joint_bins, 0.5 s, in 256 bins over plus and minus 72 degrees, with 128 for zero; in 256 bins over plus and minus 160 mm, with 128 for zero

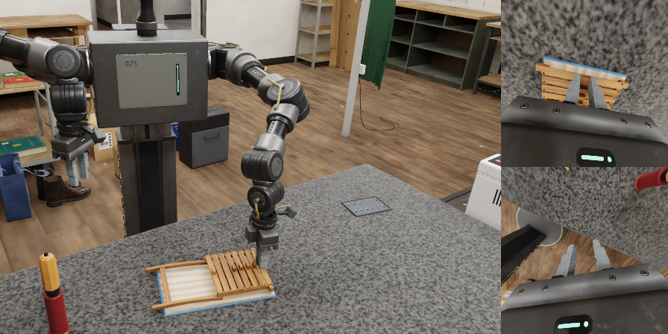R joints 121 35 -114 122 -72 19 -59, 450 -242 272, 0 0 -100, 81 -59 0, 32. L joints 89 13 -121 64 -61 12 52, 621 196 46, 0 0 -100, 100 -5 0, 17. Torso joints 729. Base. Camera 1549 -213 829, -84 33 -44, 34 94 5

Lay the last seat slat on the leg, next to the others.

128 128 128 128 128 128 128 73 128 128 128 128 128 128 128 80 128 128 128 128
